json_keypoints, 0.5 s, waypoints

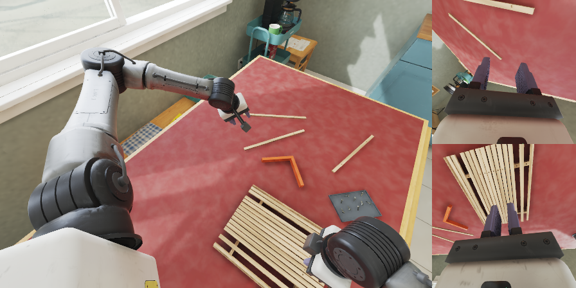R 405 19 194, 1 -1 -100, -84 -54 0, 16. L 456 507 163, 51 12 -85, -86 16 -49, 51. Base. Head 69 54. Camera 187 68 679, 21 55 -81, 93 -36 0
{"right": {"points": [404.1, 20.4, 313.7, 420.1, 28.5, 193.7, 390.1, 9.4, 193.7]}, "left": {"points": [395.0, 492.2, 265.4, 425.4, 512.7, 145.8, 486.0, 501.2, 180.1]}, "base": [0.0, 0.0, 0.000], "head": [1.198, 0.943]}

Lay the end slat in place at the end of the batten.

{"right": {"points": [404.2, 20.1, 313.6, 420.1, 28.3, 193.6, 390.1, 9.1, 193.6]}, "left": {"points": [497.3, 473.2, 253.3, 494.6, 460.0, 128.9, 547.1, 504.8, 143.0]}, "base": [0.0, -0.1, 0.000], "head": [1.200, 0.943]}
